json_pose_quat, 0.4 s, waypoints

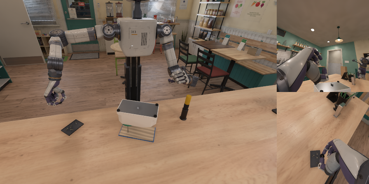R 490 -549 198, 18 40 -90, 26 -90 -35, 4, tips 18 32 106, 19 59 107, 7 44 67, -10 42 59, -21 40 53. L 557 67 325, 5 -99 -15, -55 10 -83, 19, tips 17 -23 107, 17 -71 108, 6 -43 74, -10 -40 66, -21 -39 59. Base. Camera 1192 -284 687, -81 22 -55, 25 97 2
{"right": {"position": [0.490, -0.549, 0.198], "rotation": [0.194, -0.968, -0.114, -0.114], "gripper": 0.004, "thumb": [0.018, 0.032, 0.106], "index": [0.019, 0.059, 0.107], "middle": [0.007, 0.044, 0.067], "ring": [-0.010, 0.042, 0.059], "little": [-0.021, 0.040, 0.053]}, "left": {"position": [0.557, 0.067, 0.325], "rotation": [0.170, 0.233, -0.723, 0.627], "gripper": 0.019, "thumb": [0.017, -0.023, 0.107], "index": [0.017, -0.071, 0.108], "middle": [0.006, -0.043, 0.074], "ring": [-0.010, -0.040, 0.066], "little": [-0.021, -0.039, 0.059]}, "base": [0.000, 0.000, 0.000]}

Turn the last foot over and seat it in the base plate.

{"right": {"position": [0.501, -0.478, 0.259], "rotation": [0.282, -0.931, -0.161, -0.163], "gripper": 0.002, "thumb": [0.017, 0.032, 0.105], "index": [0.019, 0.056, 0.106], "ring": [-0.010, 0.041, 0.060], "little": [-0.021, 0.041, 0.054]}, "left": {"position": [0.564, 0.022, 0.312], "rotation": [0.178, 0.188, -0.695, 0.670], "gripper": 0.018, "thumb": [0.017, -0.024, 0.107], "index": [0.016, -0.071, 0.108], "ring": [-0.010, -0.040, 0.065]}}
